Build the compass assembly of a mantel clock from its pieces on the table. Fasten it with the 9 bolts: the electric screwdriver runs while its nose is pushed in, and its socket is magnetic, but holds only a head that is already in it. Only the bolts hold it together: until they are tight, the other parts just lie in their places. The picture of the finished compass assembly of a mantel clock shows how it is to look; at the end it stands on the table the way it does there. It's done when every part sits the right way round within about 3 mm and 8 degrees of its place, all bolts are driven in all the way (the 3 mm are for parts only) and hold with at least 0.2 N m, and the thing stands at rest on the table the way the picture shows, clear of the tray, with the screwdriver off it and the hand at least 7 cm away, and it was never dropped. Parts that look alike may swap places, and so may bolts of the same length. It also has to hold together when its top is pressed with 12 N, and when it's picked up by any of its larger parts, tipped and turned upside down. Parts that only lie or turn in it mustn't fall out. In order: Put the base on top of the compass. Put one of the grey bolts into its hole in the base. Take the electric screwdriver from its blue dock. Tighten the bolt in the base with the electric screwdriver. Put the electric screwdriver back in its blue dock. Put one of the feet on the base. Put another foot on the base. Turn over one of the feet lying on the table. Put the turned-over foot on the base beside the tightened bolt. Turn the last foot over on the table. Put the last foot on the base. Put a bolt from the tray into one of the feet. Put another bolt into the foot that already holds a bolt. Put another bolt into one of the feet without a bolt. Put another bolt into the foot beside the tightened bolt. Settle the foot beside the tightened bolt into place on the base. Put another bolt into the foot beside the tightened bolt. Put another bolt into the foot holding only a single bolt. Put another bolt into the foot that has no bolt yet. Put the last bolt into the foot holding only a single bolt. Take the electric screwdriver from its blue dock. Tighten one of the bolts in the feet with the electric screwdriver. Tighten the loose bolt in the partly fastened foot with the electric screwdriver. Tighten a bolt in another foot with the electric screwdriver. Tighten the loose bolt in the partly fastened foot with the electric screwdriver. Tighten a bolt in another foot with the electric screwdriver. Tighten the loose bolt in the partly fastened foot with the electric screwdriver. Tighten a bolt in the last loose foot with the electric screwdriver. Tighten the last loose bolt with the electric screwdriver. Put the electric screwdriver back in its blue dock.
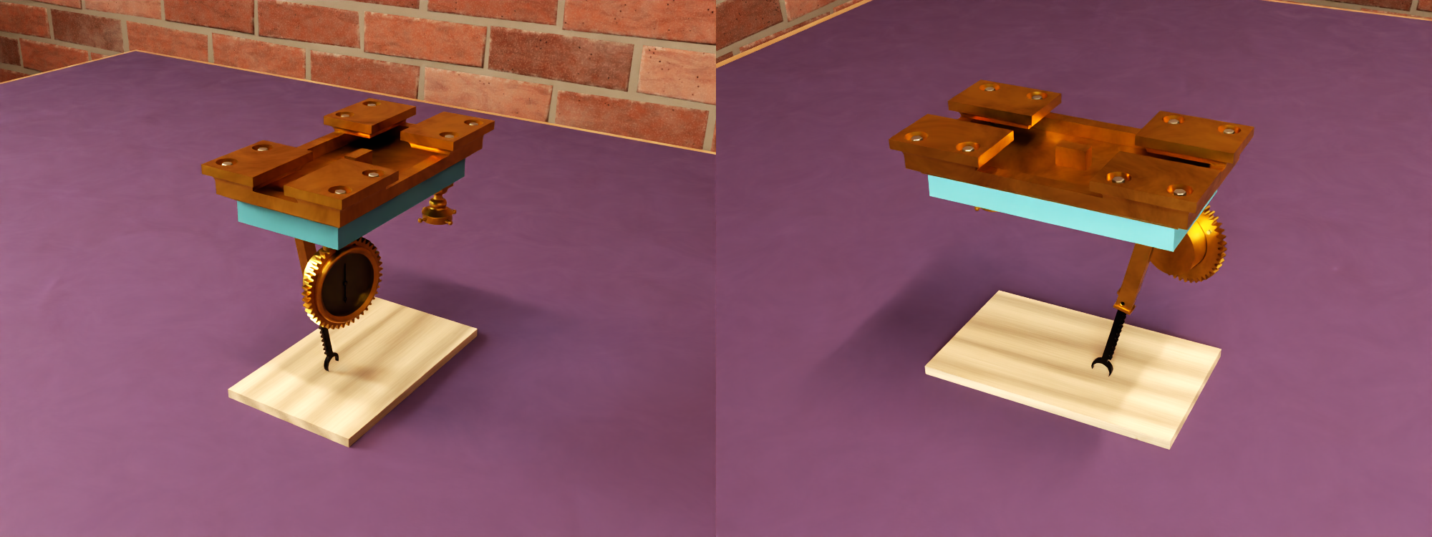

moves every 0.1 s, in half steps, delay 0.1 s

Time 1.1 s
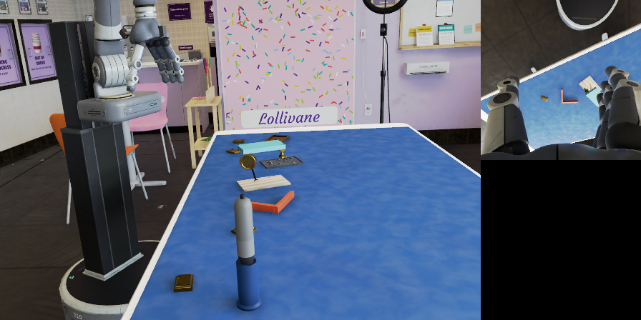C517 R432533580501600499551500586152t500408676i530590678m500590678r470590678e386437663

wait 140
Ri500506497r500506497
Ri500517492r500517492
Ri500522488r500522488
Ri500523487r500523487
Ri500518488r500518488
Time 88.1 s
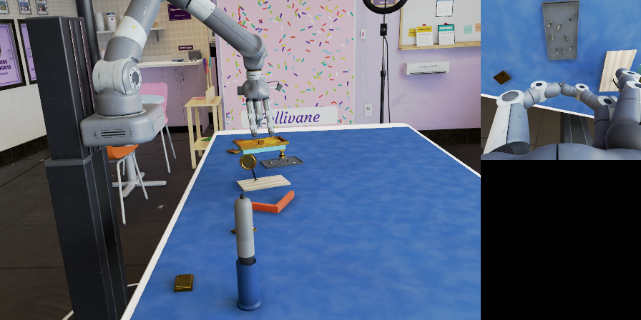C517 R509584651499600501517501401000t500488658i530605671m500509659r470608670e427457646

R517456459504502500500
R526472430508502497500
R526484411510502493500
R528490403511504494500e526478448
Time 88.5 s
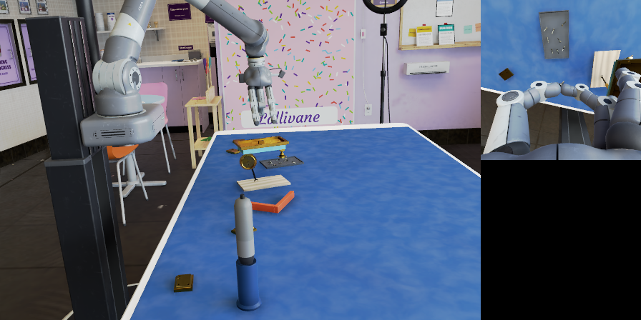C517 R513575640502600505516505401000t500488658i530605671m500508659r470608670e430451636

R528494398511504494500
R531496397511504494500
R534494399512504493500
R533496407510502493500
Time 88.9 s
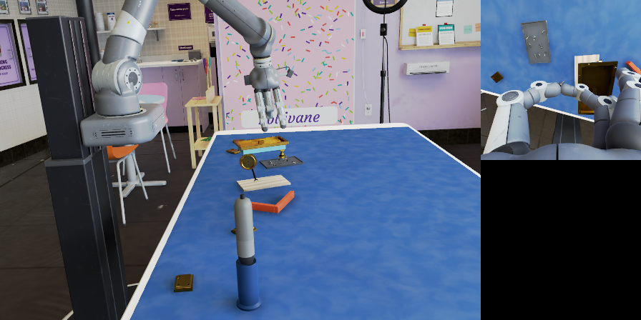C517 R520574618506599515513514402000t500488658i530605671m500508659r470608670e438448624

R527500420509502495500
R519512440507502494500
R512522459504502495500
R506532478e530516503
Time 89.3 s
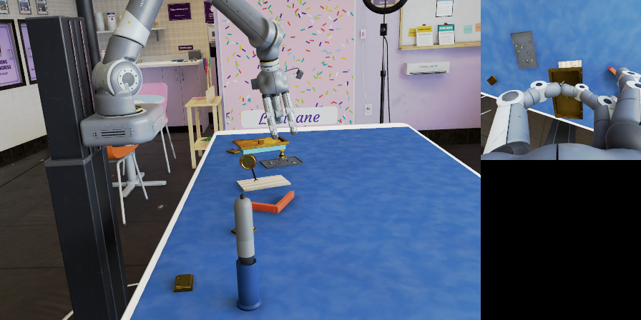C517 R525576602510597521513520403000t500488658i530605671m500508659r470608670e446449618

R502538492
R501536498
R501528498
R498516499
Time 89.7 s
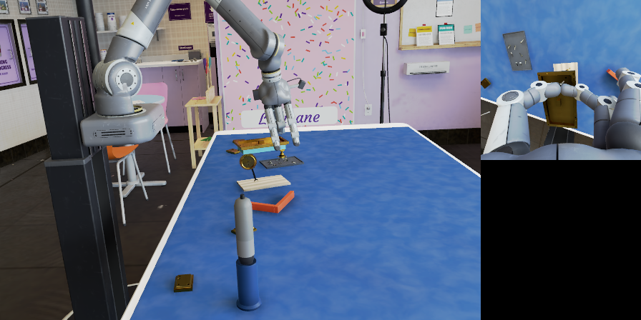C517 R526583600511597521513520403000t500488658i530605671m500508659r470608670e451453619

hold
hold
R500500500
hold
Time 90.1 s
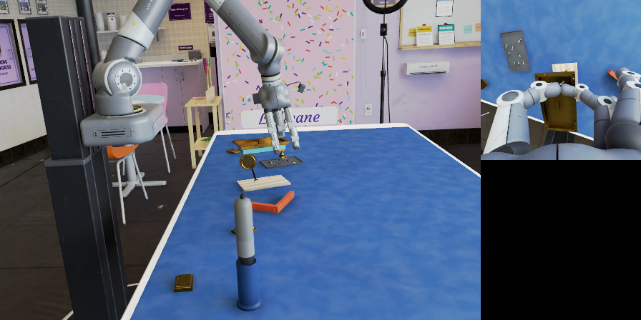C517 R526585600511597521513520403000t500488658i530605671m500508659r470608670e451453619

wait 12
R500502500
R501508498
R503512499
R502512501
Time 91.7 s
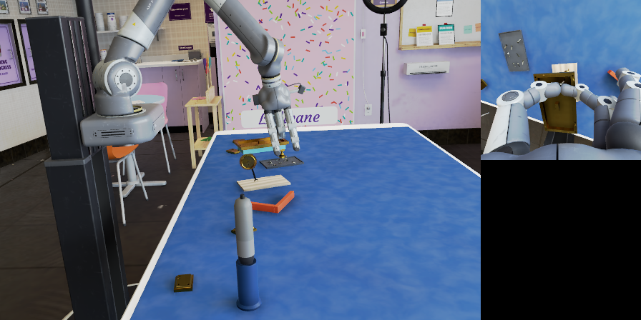C517 R526586600511597521512520403000t500488658i530605671m500508659r470608670e452454620

R500512500
hold
hold
hold
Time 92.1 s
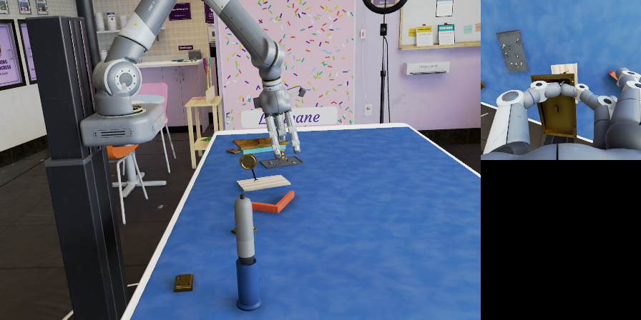C517 R526588600511597521512520403000t500488658i530605671m500508659r470608670e453455620

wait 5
R500500500501500503500
hold
R500500500499500502500
hold
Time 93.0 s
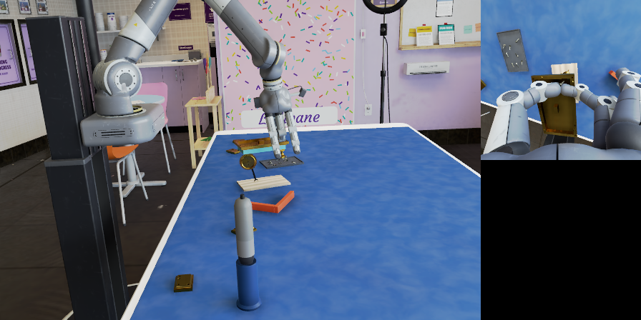C517 R526588600510597521512520403000t500488658i530605671m500508659r470608670e454455620

hold
hold
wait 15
R499500502501500498500
R497500501500500496500
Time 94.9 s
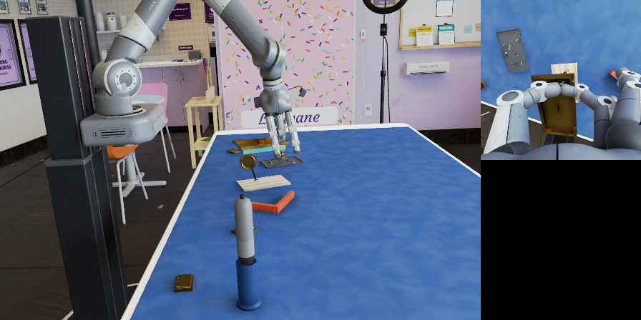C517 R526588600510597521512520403000t500488658i530605671m500508659r470608670e454455620

R498498499500500496500
R500498500
hold
hold
hold
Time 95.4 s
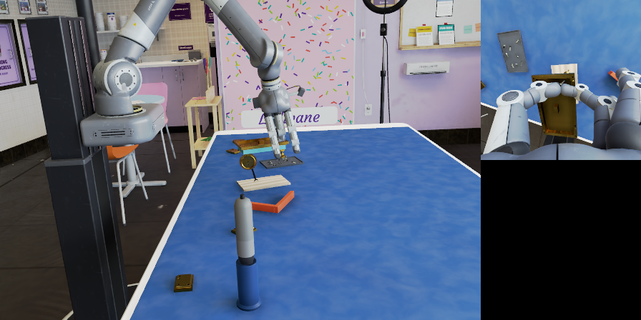C517 R526588600512597521513520403000t500488658i530605671m500508659r470608670e453454619

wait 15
R500506500
R500510500e499512502
R498508499
hold
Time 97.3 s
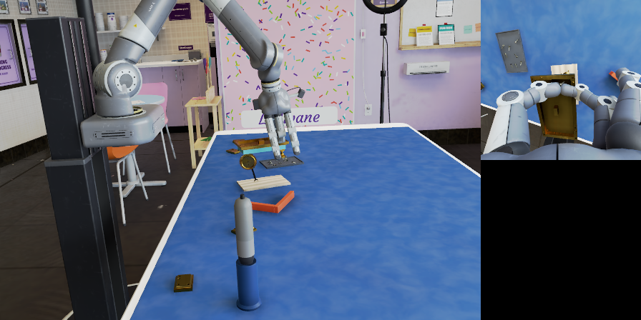C517 R526589600512597521513520403000t500488658i530605671m500508659r470608670e453456620

R500500500
hold
hold
hold
